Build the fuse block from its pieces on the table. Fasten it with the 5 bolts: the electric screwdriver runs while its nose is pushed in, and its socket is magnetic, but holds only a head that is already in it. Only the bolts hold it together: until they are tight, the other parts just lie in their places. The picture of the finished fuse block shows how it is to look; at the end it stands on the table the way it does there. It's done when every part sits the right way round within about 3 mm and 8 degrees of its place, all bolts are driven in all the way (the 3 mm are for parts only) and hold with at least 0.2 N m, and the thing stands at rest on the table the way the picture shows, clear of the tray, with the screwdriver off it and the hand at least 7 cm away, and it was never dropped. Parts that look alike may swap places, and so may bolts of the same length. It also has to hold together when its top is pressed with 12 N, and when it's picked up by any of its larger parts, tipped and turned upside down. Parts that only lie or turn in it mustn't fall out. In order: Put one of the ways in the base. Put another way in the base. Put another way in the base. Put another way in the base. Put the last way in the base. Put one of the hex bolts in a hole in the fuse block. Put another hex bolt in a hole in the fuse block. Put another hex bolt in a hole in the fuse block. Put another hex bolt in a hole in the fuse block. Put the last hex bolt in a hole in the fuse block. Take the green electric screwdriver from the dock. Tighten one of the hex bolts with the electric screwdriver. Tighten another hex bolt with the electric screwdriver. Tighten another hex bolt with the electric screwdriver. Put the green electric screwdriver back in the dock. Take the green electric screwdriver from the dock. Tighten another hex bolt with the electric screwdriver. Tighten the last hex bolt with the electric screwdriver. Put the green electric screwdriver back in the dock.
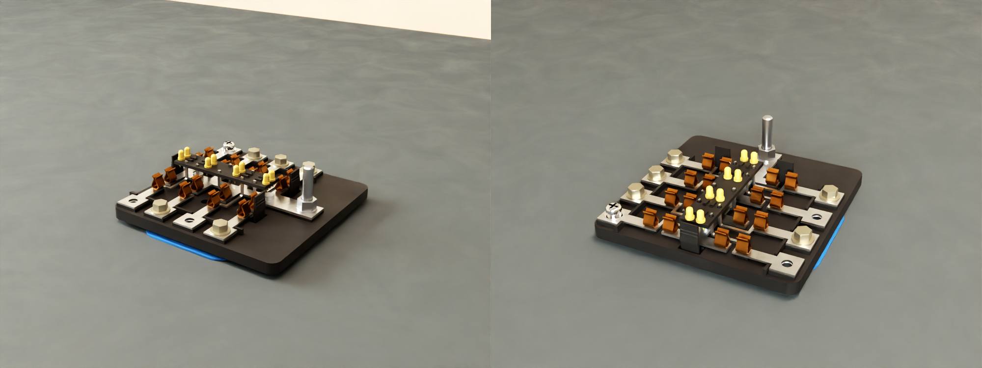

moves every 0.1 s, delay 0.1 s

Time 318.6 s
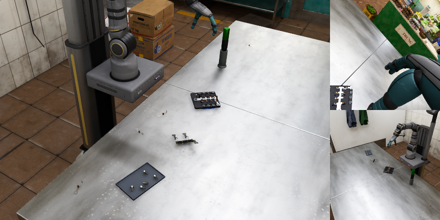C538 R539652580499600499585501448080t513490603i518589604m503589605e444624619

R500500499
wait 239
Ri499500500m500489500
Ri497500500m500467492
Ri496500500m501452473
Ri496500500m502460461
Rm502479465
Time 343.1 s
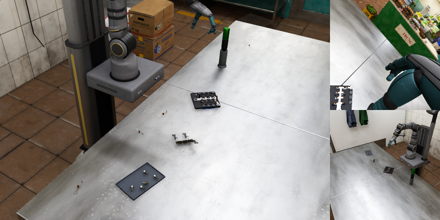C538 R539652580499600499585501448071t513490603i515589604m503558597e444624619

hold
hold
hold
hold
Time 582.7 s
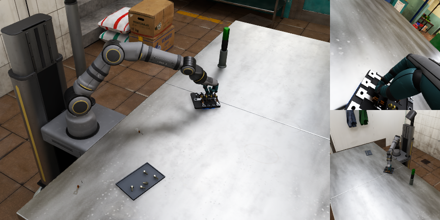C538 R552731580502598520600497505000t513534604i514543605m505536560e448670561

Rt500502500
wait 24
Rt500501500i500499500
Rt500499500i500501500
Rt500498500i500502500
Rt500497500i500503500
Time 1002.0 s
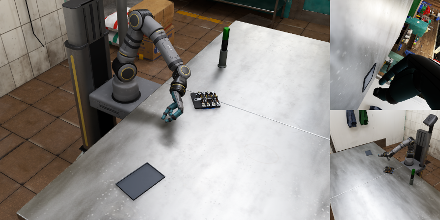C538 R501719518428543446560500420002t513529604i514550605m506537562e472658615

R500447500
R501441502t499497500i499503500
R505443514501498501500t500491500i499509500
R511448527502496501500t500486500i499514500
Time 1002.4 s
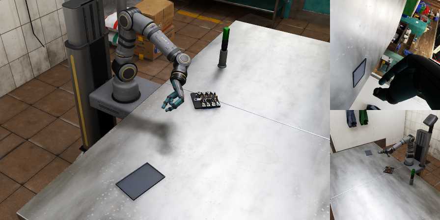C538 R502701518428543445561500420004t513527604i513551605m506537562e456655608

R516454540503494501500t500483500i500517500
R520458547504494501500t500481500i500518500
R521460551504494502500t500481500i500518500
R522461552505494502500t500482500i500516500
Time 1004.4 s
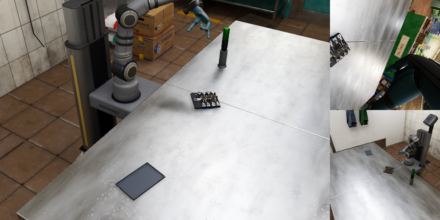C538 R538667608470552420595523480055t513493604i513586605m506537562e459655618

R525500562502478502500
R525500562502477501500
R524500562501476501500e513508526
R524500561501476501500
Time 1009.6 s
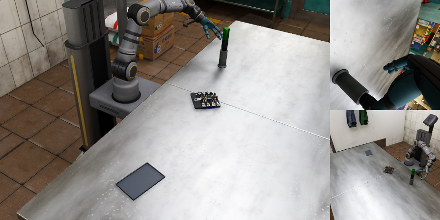C538 R565705671538553424577526558080t512491604i520585606m505588605e468662638

R511500477
R515500470e499497493
R517500466
R517499466
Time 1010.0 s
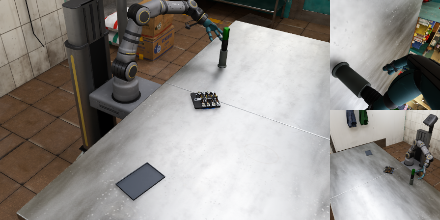C538 R569705662538553424577526558079t513493604i520583606m505586605e468661636

R516498467
R516499468
R515499470
R513500472
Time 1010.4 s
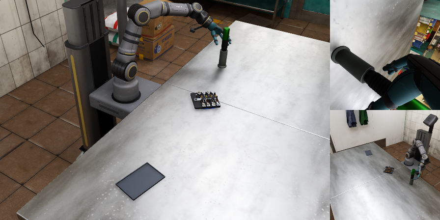C538 R574705653538553424577526558079t513493604i520583606m505586605e469660633

R510499477
R507500483
R504499489
Ri500503499
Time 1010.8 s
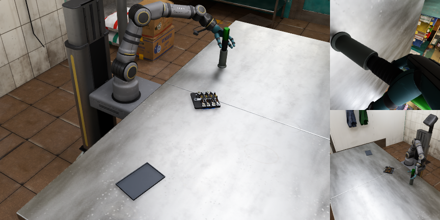C538 R577705646538553424577526558079t513493604i520583606m505586605e470660631

hold
Ri500504499
Ri500504498
hold
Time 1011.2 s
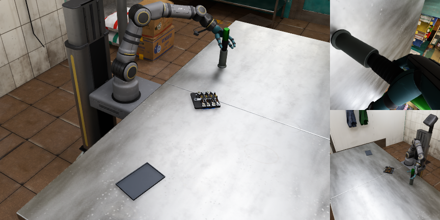C538 R577705646538553424577526558080t513493604i520585606m505586605e470660631

Rt500504500i500498499m500496500
Rt500505500i500497500m500495500
Rt500505500m500494500
Rt500504500i500496500m500495500
Rt500505500i500496500m500495500
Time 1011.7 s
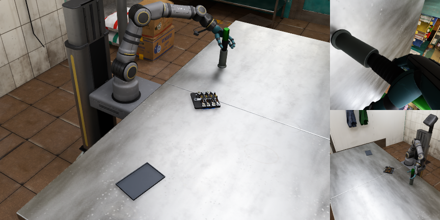C538 R577705646538553424577526558072t513498605i520582606m505581605e470660631

Rt500505500i500496500m500495500
Rt500505500i500496500m500495500
Rt500505500i500496500m500495500
Rt500505500i500496500m500495500
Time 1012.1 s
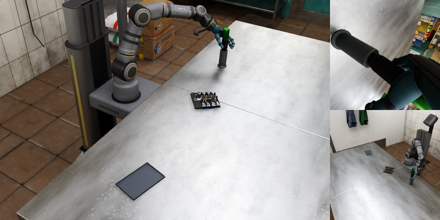C538 R577705646538553424577526558060t513503605i520577606m505574605e470660631

Rt500505500i500496500m500495500
Rt500504500i500496500m500495500
Rt500504500i500496500m500495500
Rt500504500i500496500m500495500
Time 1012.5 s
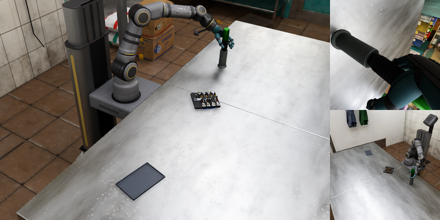C538 R577705646538553424577526558049t513509605i520572606m505569605e470660631

Rt500504500i500496500m500495500
Rt500504500i500496500m500495500
Rt500504500i500495500m500495500
Rt500504500i500495500m500495500
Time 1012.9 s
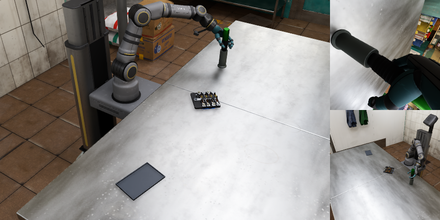C538 R577705646538553424577526558040t513512605i520568606m505563605e470660631

Rt500504500i500495500m500495500
Rt500504500i500495500m500495500
R500500499t500504500i501500500m500495500
Rt500504500i500501500m500495500
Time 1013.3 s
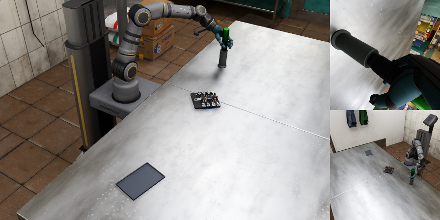C538 R577705646538553424577526558029t513517605i520562606m505557605e470660631

Rt500504500m500495500
Rt500505500m500495500
Rt500505500m500495500
Rt500505500m500495500
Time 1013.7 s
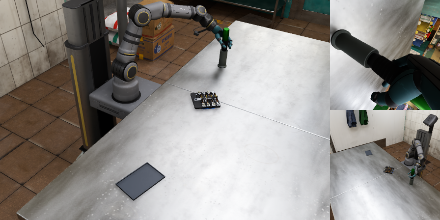C538 R577705646538553424578526558023t513522605i520564606m505551605e470660631

Rt500504500m500495500
Rt500505500m500495500
Rt500505500m500495500
Rt500505500
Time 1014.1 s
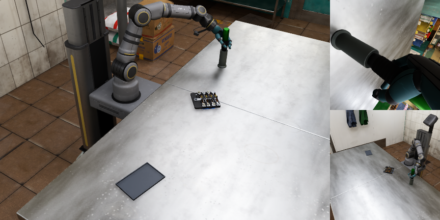C538 R577705646538553424578526558014t513527605i520564606m505545605e470660631

Rt500505500
Rt500505500
Rt500505500
Ri500498500
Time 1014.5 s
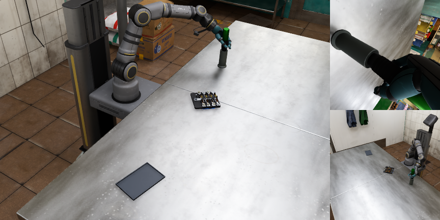C538 R577705646538553424577526558008t513532605i520564606m505542605e470660631

Rt501511495i500493499m500494497
Rt503523488i499486497m499488493
Rt505533477i498480494m498482488
Rt503528480m498484488
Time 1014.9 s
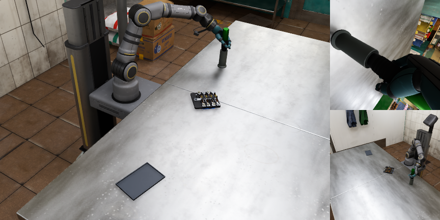C538 R577705646538553424578526558000t515540602i519559605m505540604e470660631

Rt501520486i499484495m499490494
Rt501517490m499495498
hold
Rt501518489
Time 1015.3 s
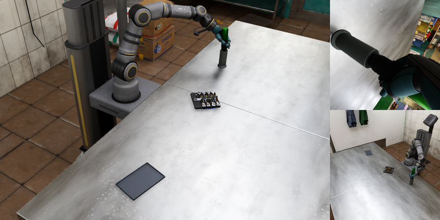C538 R578705646538553424578526558000t516547598i519554603m504532600e470660631

Rt501519487
hold
Rt500519488
Rt500518488
hold
hold
Rm499495497
Rt499517489i498486495
hold
Rm499496498
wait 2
Rt499517489
hold
Rt498516490
Ri499486495
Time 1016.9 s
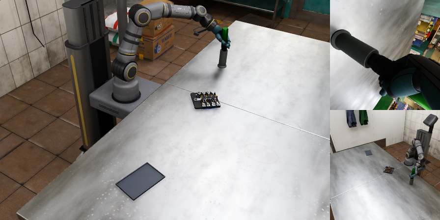C538 R578705646538553424578526557000t515547598i519554603m504533600e470660631

hold
hold
hold
Rt497516490
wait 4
R499495499t497515491i499486495m499496498
R499488499
R499478499
R500470499
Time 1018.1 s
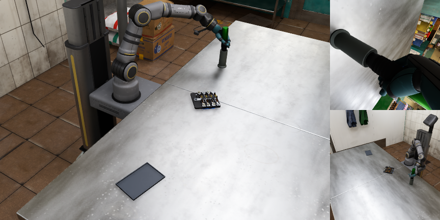C538 R577703646538553424578526557000t515547599i520553603m504533600e470660631

R500459499t497516490
R501450499m500497499
R499443498501501500500
R498440496m499496499
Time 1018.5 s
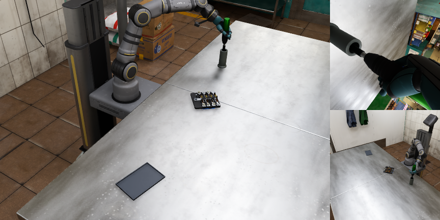C538 R578690646538553424577526558000t514547599i520552602m504533600e470659630

R493451486501507500500t498516491i498486495m499495497
R487468472500513500500
R482485458500520500500m500497498
R479495451500523500500t498517489m500498499
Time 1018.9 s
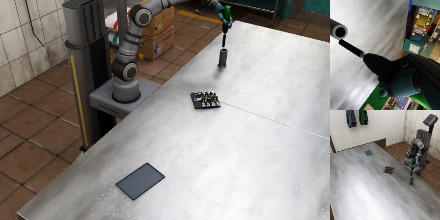C538 R575676641532553422582526551000t513546599i520551602m504532600e471660630

R478498449500525500500t498518489m500497499
R477500449500525500500
R476500449500525500500t498516491m499496498
R476499448501525500500
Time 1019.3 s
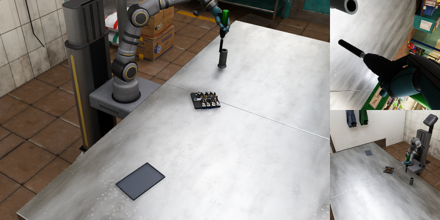C538 R567675624510553416593526527000t513547599i520551602m504532600e468658627

R476499448501525500500t498517490
R477499447500525500500m500498499
R477500448500525500500t498518489i498487495m500498500
R477499448500525500500
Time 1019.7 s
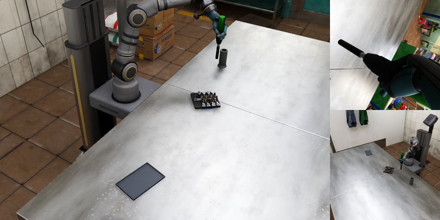C538 R558675605484553417597526498000t513546599i520551602m504532600e466657623

R477499448500525500500i498487494m499496498
R477499448500525500500
R477501448500524500500
R477504448501524500500m500498499
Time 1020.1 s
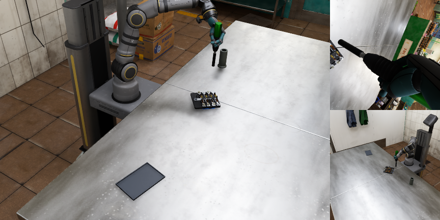C538 R550675588461553425592526471000t513546599i520550602m504532600e467657621

R477508448501524500500e507501499
R477513447500525500500
R477517449500524500500i498487495m500497499
R478519450500523500500t499517490m499496498
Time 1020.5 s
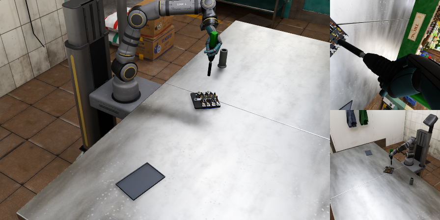C538 R542679572442554438581526447000t512546599i519550602m504532600e470657620

R480521455500520499500
R484522463500516499500
R488523474500512499500m500498499
R493524483500508500500t498518489
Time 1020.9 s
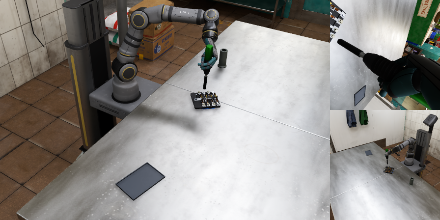C538 R536685560432554450569525433000t513546600i520550602m504532601e473658620

R496526491
R498528495m500497498
R499525498t499517490i498487494m499496498
R500521499
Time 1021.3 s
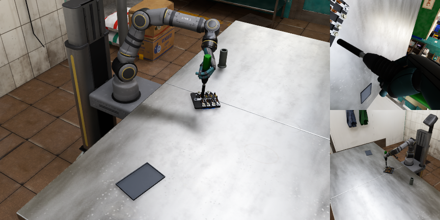C538 R535694557429553454565526429000t512546599i520550602m504532600e475659619

R500513500m500497499
R500507500m500498500
hold
R500500499501500499500m500497498
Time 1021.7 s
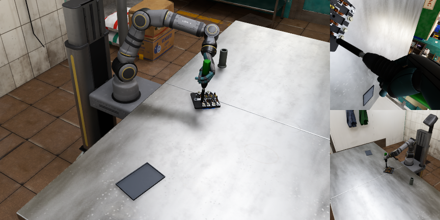C538 R535699557429553454566526429000t513546599i520550601m504532601e475659620

Rm499496498
hold
Rm500497499
Rt499518489m500498499
hold
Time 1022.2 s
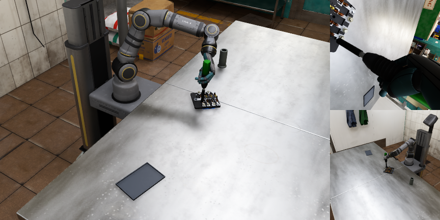C538 R535699557429554454566526429000t513546600i520549601m504532601e475659620

Ri497487495m499497498
Rm499496498
hold
Ri498487494m500499500
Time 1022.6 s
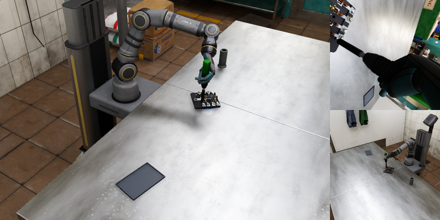C538 R535699557429554454566526429000t513546600i519550602m504532601e475659620

Ri498486494
hold
Rm500497499
hold
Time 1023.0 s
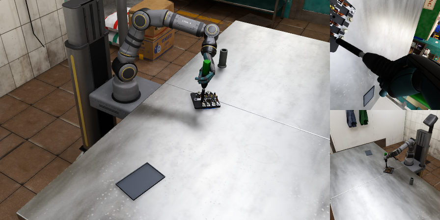C538 R535699557429554454566526429000t512546599i520549601m504532601e475659620

Rt500518490m499497498
Rm499496498
Rm500497498
Rt500519488m500499500
hold
Rm500497499
Rt500518489m499496498
Rt500517490
hold
Rt500518489m500498499
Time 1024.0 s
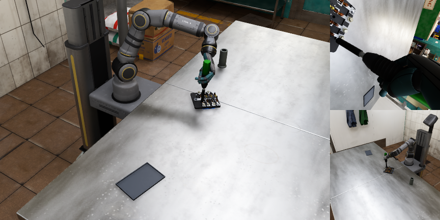C538 R535699557429554454566526429000t513546600i520549601m504532601e475659620

Ri497487494m500499500
hold
Rm500497498
Rm499496498
hold
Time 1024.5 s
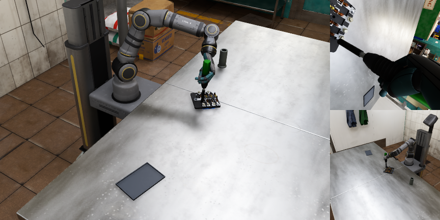C538 R535699557429554454566526429000t512546600i518549601m504532601e475659620

hold
Rm500499500
hold
R500499500500500499500
R501500499498500499500m500497499
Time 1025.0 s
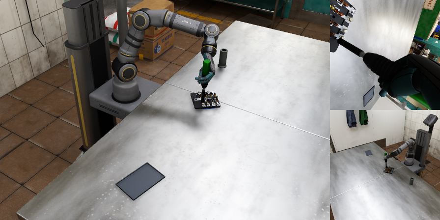C538 R535699557429554454566526429000t512546600i518549601m504532601e475659620

R503501498497500498500
R504503497496500498500
R504503497496500498500m499497498
hold
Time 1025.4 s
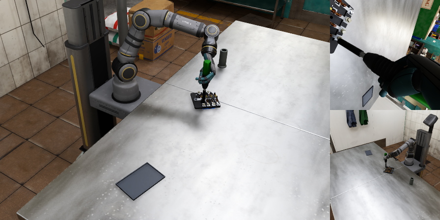C538 R536700557430554452566522428000t512546600i518549601m504532601e475659620

hold
R500499499500500499500m500499501
R500499499m500500501
hold
Rm500498499
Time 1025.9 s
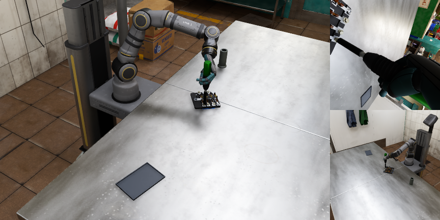C538 R536700556431553451566520428000t512546600i518549601m504532601e475659620

hold
hold
Rm500497499
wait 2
Rm499497498
hold
Rm500497499
Rm500499501
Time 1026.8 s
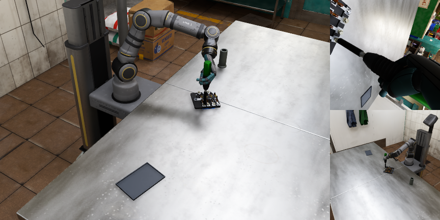C538 R536700556431553451566520428000t512546600i518549601m504532600e475659620

hold
Rm500498499
hold
Rm500497498
hold
hold
hold
Rt502518489
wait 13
R499499500
R499499501i499486494
R498499502
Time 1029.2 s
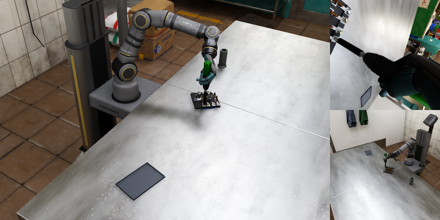C538 R536700556431553451566520428000t512546600i519549601m504531601e475659620

hold
hold
Ri497487494
Rt502518489
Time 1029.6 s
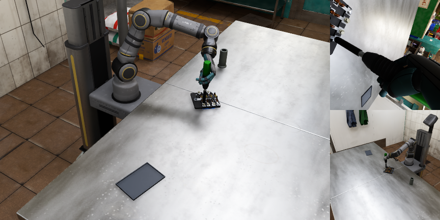C538 R536700557431553451566520428000t512546600i520548601m504531601e475659620

hold
hold
hold
hold
hold
hold
hold
hold
hold
Rt503518489
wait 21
Rt504518489
R500499499
R500499497
R500499496
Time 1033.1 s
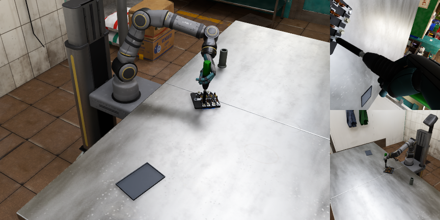C538 R536700557431553451566520428000t512546600i519548601m504531601e475659620

R500499496
hold
hold
hold
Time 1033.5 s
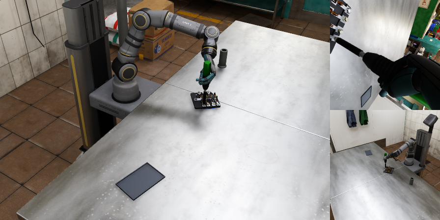C538 R536700556431553451566520428000t512546600i519548601m504531601e475659620

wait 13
Rt504519489
hold
hold
hold
hold
hold
Rt505519488
Rm500498499
hold
hold
Rm500497499
hold
hold
hold
hold
hold
hold
hold
hold
hold
hold
R500501499
R500503499
R500504499
